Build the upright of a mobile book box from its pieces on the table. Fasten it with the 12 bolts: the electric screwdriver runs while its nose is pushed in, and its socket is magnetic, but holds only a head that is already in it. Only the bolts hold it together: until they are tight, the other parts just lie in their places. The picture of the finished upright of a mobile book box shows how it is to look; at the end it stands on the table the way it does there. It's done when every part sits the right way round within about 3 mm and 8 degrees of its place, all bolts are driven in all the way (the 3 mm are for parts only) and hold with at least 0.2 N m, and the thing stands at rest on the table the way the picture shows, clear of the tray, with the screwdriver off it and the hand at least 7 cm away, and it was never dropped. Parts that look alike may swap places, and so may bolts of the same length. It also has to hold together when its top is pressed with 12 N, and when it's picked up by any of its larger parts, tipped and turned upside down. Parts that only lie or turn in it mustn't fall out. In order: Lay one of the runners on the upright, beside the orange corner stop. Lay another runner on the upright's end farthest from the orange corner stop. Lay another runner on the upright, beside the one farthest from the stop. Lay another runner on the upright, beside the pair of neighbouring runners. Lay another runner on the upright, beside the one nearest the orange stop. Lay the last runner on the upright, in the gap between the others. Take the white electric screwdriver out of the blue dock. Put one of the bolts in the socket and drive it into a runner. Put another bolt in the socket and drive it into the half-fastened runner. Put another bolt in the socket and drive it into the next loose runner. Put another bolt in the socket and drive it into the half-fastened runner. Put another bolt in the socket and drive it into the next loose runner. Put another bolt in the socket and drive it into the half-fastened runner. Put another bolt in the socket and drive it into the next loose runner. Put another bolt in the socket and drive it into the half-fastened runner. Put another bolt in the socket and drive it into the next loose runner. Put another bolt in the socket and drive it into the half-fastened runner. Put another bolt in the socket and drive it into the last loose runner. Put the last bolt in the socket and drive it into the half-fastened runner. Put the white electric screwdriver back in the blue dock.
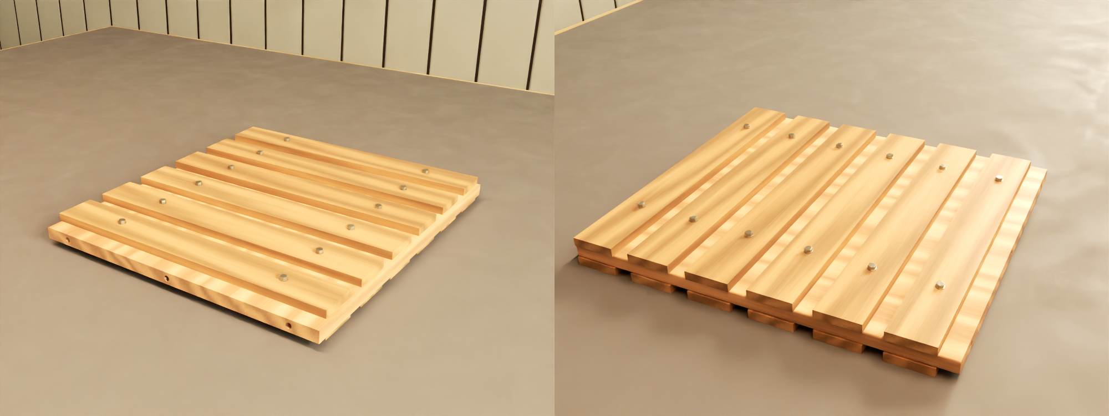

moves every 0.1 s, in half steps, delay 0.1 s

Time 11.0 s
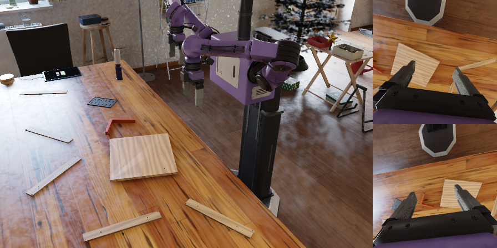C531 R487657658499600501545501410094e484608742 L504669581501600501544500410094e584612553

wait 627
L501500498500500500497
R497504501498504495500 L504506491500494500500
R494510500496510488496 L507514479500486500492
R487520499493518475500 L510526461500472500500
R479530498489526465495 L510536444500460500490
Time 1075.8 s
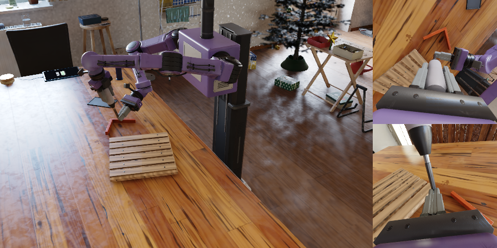C531 R417725637450543425417501556001e427681758 L409691627517594530554466577037e483637600

hold
hold
hold
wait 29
R498498499500500500514
R498498499500500500508
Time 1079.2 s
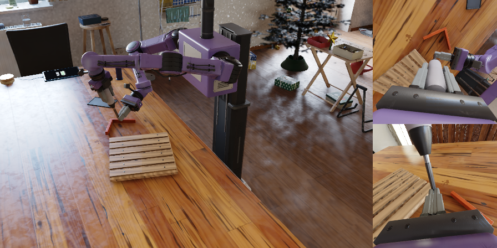C531 R417725637450543425417501556001e427681758 L409691627517594530554466577037e483637600

hold
hold
hold
R502502501
R505500504500500500497 L502494496
R511494515500500500507 L500482489496496498500
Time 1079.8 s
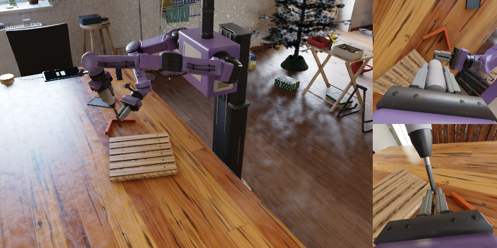C531 R416725637450543425417501556011e427681758 L410692628517594530554465577037e483638600

R513486531503500497514 L501474483494488500500
R508476553511500494500 L510484476483472504500
R497466570520500489490e506450559 L524500480478456506500
R484458586529500482500 L535516478473444508500
R472452599536500476494 L540520478471436507500
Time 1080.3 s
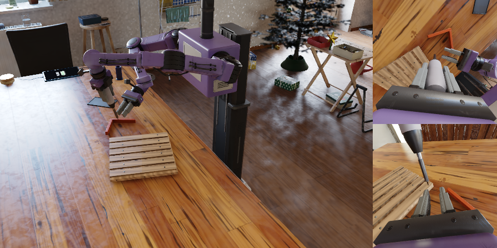C531 R417721647452550428417500556016e428673768 L412690624510597523539475588037e489633592

R464446606539500473500 L542520478469434507500
R463442610540502471504 L541522480471438507500
R465436611540502471500 L537526483476448505500
R467434612540500471504 L527532487483462504500
R467434612540498471500 L516536492488476502500
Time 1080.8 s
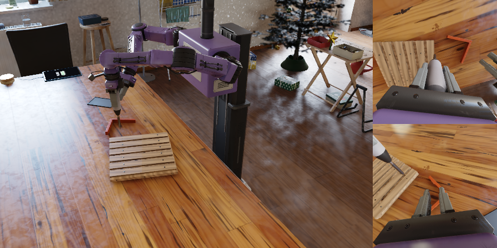C531 R409708673465579449418500557027e434656784 L421697619498600502495497600037e497628585

R467438612540498471505 L509534495
R465438611540500471500
R463436610540500471504e508474506
R463434610543500470500 L500498500
R466434607540500471500 L500498500
